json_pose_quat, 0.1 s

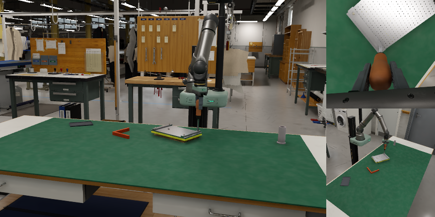R 490 78 184, 0 0 -100, -87 -49 0, 35. Base. Camera 2298 295 532, -95 -23 -20, -23 97 1
{"arm": {"position": [0.490, 0.078, 0.184], "rotation": [0.000, 0.864, -0.503, 0.000], "gripper": 0.035}, "base": [0.000, 0.000, 0.000]}

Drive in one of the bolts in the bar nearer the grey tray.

{"arm": {"position": [0.489, 0.078, 0.179], "rotation": [-0.001, 0.864, -0.504, 0.000], "gripper": 0.000}}
